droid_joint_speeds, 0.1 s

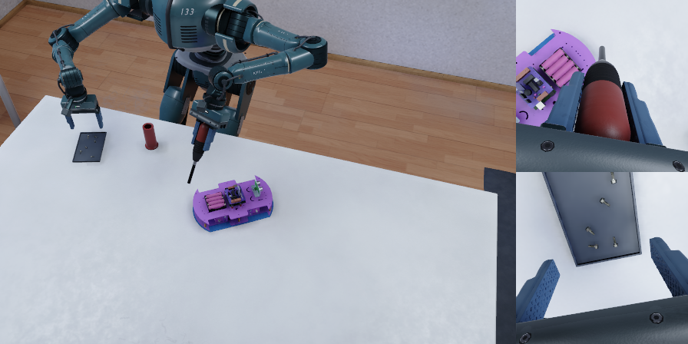R joints 59 35 -61 97 66 -102 22, 471 -169 81, -1 0 -100, 51 -86 0, 90. L joints 128 76 -123 119 81 -63 38, 479 328 233, 52 -7 -85, -14 -99 -1, 35. Torso joints 347. Base. Camera 1404 1029 1378, -59 -32 -74, -48 88 0

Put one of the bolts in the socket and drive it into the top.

[-0.22, 0.12, -0.03, -0.06, -0.16, 0.31, -0.14, 0.55, 0.00, 0.00, 0.00, 0.00, 0.00, 0.00, 0.00, 1.00, 0.000, 0.000, 0.000, 0.00]
